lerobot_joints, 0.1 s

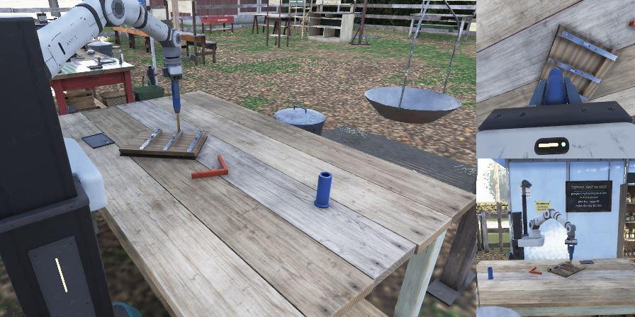R joints 56 62 53 -1 65 50, 464 -604 209, -1 -2 -100, -96 27 0, 32. Torso joints 585. Base. Camera -817 8 578, 73 -53 -44, -59 -81 0
{"j1.pos": 55.9, "j2.pos": 61.7, "j3.pos": 52.7, "j4.pos": -1.0, "j5.pos": 64.5, "j6.pos": 50.3, "grip.pos": 29, "t1.pos": 584.9, "forward.pos": 0.0, "left.pos": 0.0, "turn_left.pos": 0.0}

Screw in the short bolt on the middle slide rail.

{"j1.pos": 55.9, "j2.pos": 61.5, "j3.pos": 53.0, "j4.pos": -0.8, "j5.pos": 64.2, "j6.pos": 37.9, "grip.pos": 0, "t1.pos": 585.1, "forward.pos": 0.1, "left.pos": 0.0, "turn_left.pos": 0.0}
